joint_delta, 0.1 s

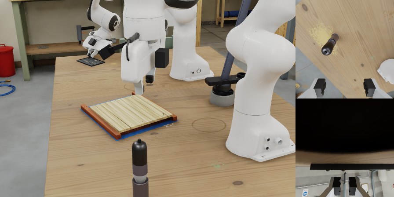R joints -19 48 -36 110 89 72 33, 506 -748 31, 61 43 -67, -58 82 0, 12. L joints -7 -23 -17 142 -7 61 -50, 438 542 330, 0 0 -100, -50 -86 0, 60. Camera 587 1299 625, -18 -90 -40, -98 21 -2

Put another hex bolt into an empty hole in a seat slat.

R495507502492501502500500
